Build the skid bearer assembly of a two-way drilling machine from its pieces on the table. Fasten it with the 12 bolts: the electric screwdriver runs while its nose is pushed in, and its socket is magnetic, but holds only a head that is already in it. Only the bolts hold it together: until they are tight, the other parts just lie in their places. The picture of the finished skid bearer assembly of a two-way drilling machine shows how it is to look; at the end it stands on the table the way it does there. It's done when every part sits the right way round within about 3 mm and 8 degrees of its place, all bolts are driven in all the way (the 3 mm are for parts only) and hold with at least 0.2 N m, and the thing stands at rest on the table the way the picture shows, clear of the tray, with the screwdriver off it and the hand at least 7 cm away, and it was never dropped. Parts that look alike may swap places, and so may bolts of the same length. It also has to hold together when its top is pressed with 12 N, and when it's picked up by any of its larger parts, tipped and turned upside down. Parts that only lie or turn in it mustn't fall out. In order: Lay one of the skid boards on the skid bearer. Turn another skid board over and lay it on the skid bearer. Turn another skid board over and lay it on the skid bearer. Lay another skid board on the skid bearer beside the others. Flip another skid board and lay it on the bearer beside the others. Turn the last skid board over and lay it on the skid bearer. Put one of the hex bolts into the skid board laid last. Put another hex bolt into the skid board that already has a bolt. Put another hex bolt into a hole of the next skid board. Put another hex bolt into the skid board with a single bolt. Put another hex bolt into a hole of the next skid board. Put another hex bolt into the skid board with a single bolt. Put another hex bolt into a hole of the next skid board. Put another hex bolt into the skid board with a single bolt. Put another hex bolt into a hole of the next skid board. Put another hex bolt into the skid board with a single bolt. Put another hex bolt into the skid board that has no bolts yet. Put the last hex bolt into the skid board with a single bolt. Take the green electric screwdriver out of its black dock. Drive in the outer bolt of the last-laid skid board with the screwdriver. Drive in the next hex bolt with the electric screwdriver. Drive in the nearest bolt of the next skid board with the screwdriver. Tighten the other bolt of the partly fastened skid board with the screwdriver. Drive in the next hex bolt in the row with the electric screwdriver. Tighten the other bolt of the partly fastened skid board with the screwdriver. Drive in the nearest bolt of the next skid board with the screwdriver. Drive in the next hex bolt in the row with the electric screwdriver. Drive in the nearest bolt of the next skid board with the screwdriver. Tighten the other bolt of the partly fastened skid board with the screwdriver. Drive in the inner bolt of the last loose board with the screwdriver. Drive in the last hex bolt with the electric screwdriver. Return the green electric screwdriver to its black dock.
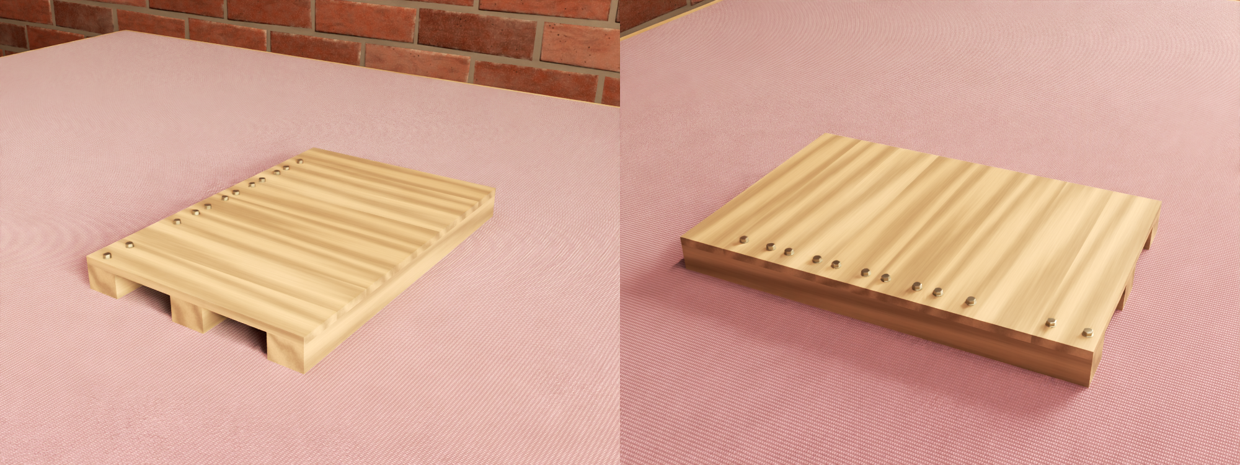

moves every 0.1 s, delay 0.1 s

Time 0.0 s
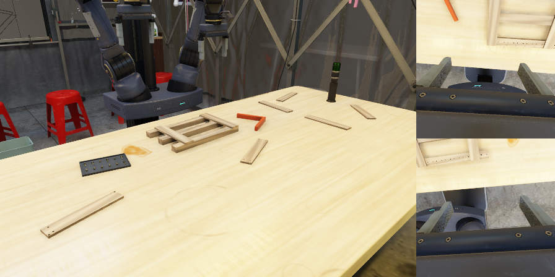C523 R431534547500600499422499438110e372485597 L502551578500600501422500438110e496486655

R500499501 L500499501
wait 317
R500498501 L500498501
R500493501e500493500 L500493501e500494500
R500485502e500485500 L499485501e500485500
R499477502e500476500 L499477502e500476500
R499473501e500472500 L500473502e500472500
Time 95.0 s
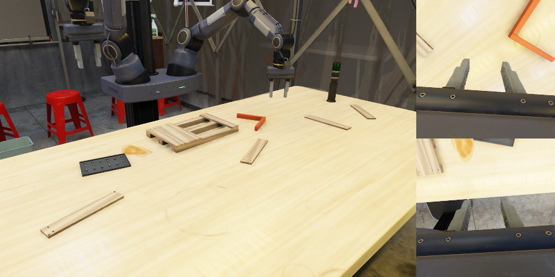C523 R399548509500600500422500437048e405466584 L573595582500600501400500504052e537501642

hold
hold
hold
L499499501 B501502500
B503507500
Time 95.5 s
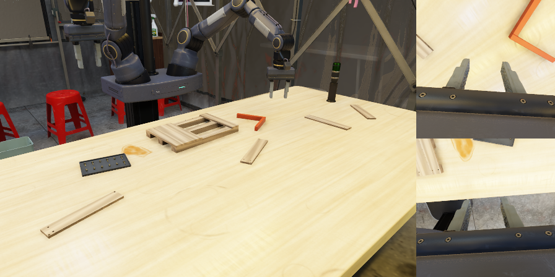C523 R399548509500600500422500438048e405466584 L573596582500600501400500504052e537501642

B506515500
B509524500
B512533500
B515540500
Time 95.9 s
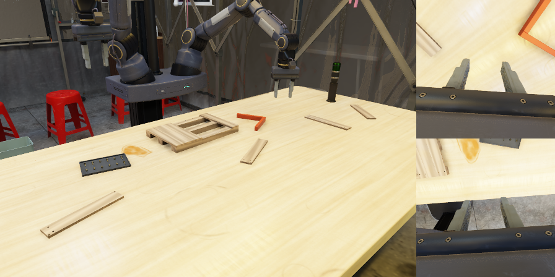C523 R407548511500600500422500438048e411466586 L580595584500600501400500504052e543501644

B518547500
B521554500
B522558500
B525563499
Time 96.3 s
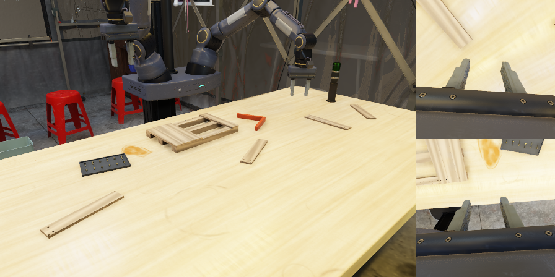C523 R427548518500600500422500437048e430466592 L601595591500600501400500504052e562501650

B525565499
B526567500
B526568500
B526568500
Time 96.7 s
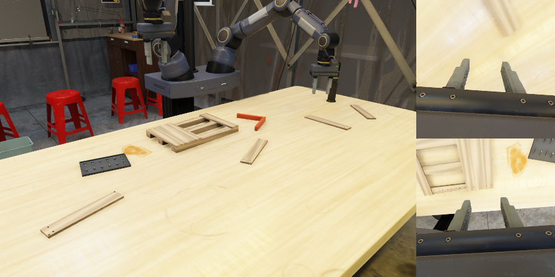C523 R455548527500600500422500438048e457466600 L629595600500600501400500504052e589501658

B525566500
B524563500
B522558500
B520552500
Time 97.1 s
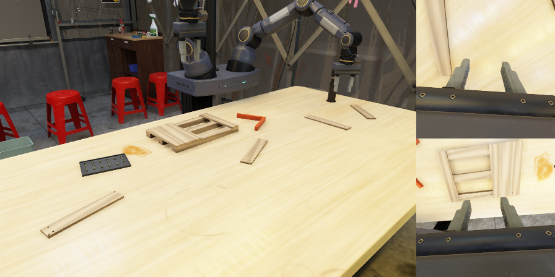C523 R483547536499600500422500438048e486466609 L657596609499600501400499504052e618501667

B519548499
B516540499
B512532500
B509524501
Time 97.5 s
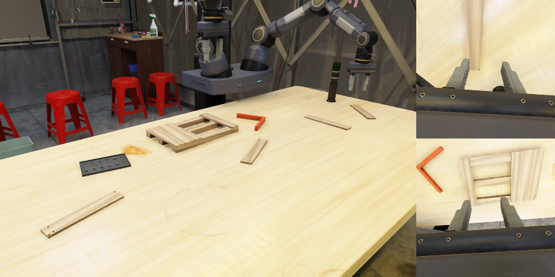C523 R502548542499600500422500438048e506466616 L676596614499600500400499505052e638501673

B506516500
hold
hold
hold
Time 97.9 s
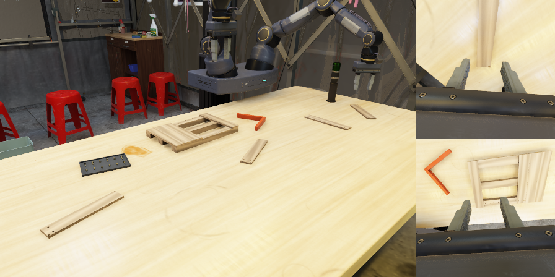C523 R507548544499600500422500438048e513466618 L681596616499600501400499505052e645501676

hold
hold
hold
hold
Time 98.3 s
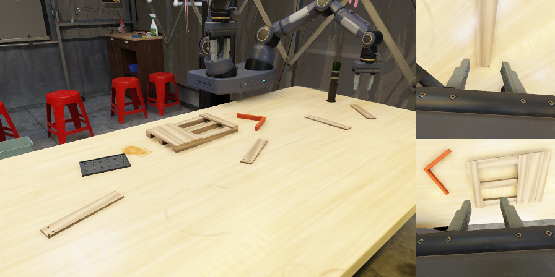C523 R507548543500600500422500438048e513466618 L681595616500600501400500505052e645501676

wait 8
L500498501
L500496502
hold
L501499501
L501504501
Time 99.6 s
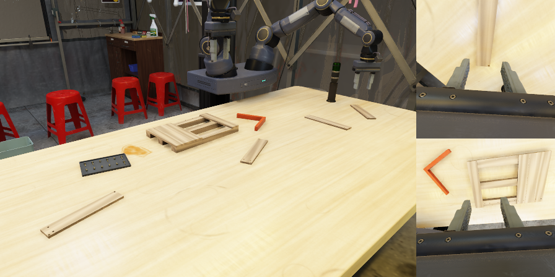C523 R507548543500600500422500438048e513466618 L681595616500600501400500505052e645500676

L501508501
L500508502
L499505501
L499503501
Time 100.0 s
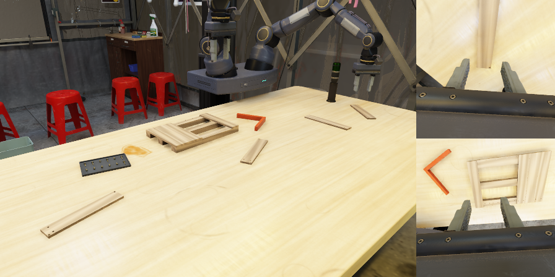C523 R507548543500600500422500438048e513466618 L682597616500600501400500505052e646502676

hold
hold
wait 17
L499501499
L499505497
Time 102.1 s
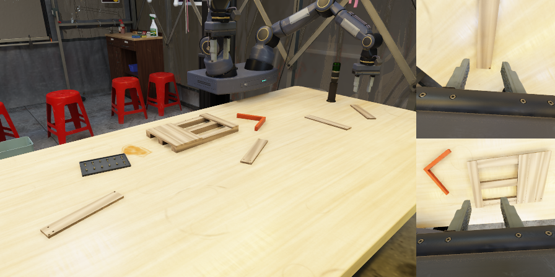C523 R507548543500600500422500438048e513466618 L682598616500600501400500505052e646502675

L499511492
L500518486
L500524482499500499500
L500528480
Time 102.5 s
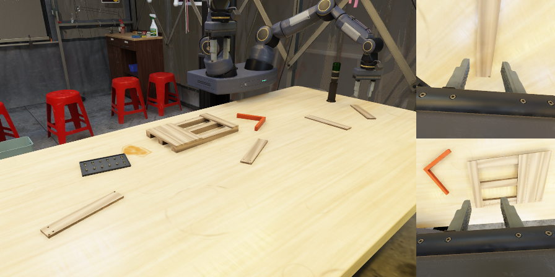C523 R507548543500600500422500438048e513466618 L682604612500600501400500505052e646507672

L500528482
L500526486
L500520492
L499513497
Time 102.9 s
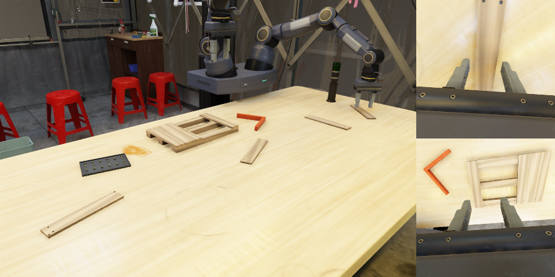C523 R507548543500600500422500438048e513466618 L682616605500600500400500505052e647517664

L499508500
L499506502
L500503502
hold
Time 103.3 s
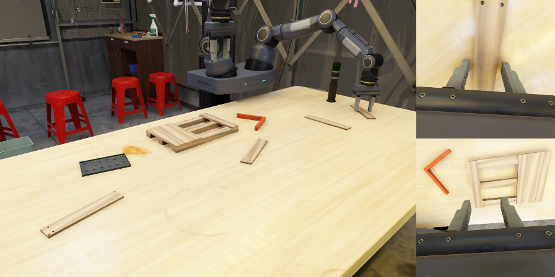C523 R507548543500600500422500438048e513466618 L681619604500600500400500505052e647521663

hold
hold
hold
L499500501
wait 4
L499500501
hold
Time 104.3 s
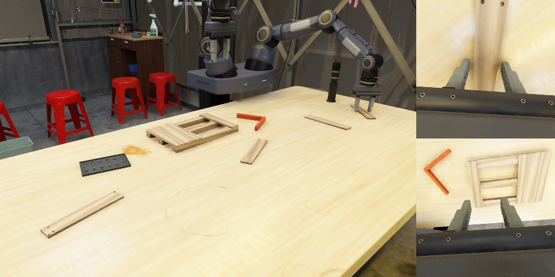C523 R507548543500600500422500438048e513466618 L681620604500600500400500505052e647521663

L499500501
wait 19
L499499501500499500481
hold
hold
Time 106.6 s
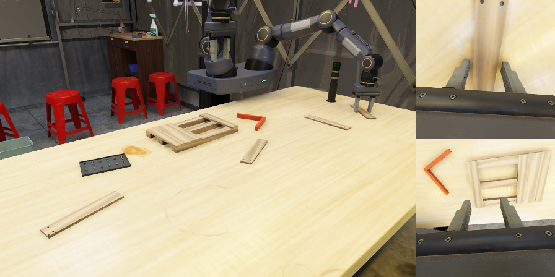C523 R507548543500600500422500438048e513466618 L681620604500600500400500504052e647521663

hold
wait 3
L500499501500500500492
hold
hold
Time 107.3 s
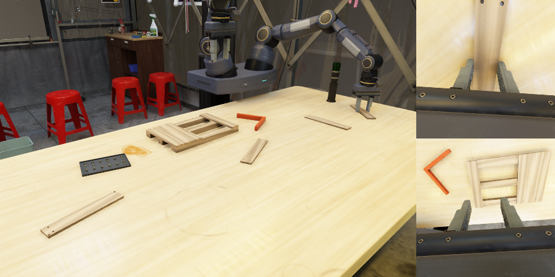C523 R507548543500600500422500438048e513466618 L681620604500600500400500504038e647521663

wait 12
R501499502500499499500 L499498501
R505498505501496497500 L499495501500501500500
R511497509503492493500 L499491500
R520497515506487489500 L499485500500500500500
R528498520508483485504 L498478501500497500500
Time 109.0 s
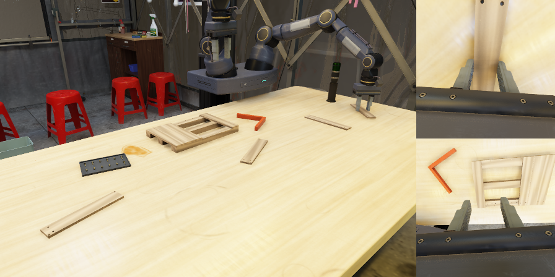C523 R509547545504600502426505433048e511465618 L681618604500600500400500505038e647520663

R535498523509480481500 L496469501500491501500
R537497526509478479500 L492462501500484502500
R538497527508478478500 L488458501499477503500
R538497527506480478500e499503494 L485457502499471503500
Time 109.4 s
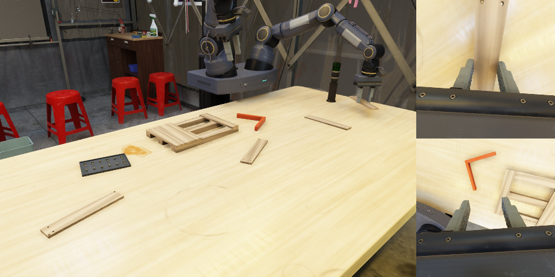C523 R523547554526595519451530418052e506466617 L679606604499600500400499492038e645512665

R539497527505482478500 L485454501499466504500
R539496526504483478500 L485453502500465505500
R538497525503485478503 L485454501499465506500
R539497525502486477500 L483453501499465508500
